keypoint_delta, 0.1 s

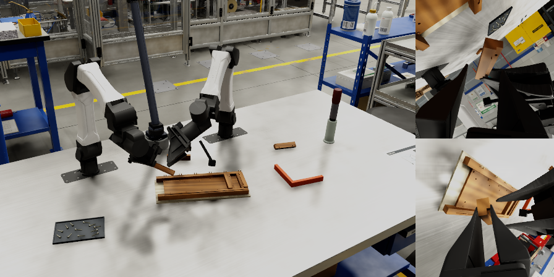R -173 749 1212, 55 75 37, 38 -62 68, 15. L -107 757 1225, -76 41 -50, 6 -72 -69, 46. Camera 873, 1 48 88, 100 -2 0

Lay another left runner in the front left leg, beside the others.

R500500500502498503498503497 L492503492500502504501495496
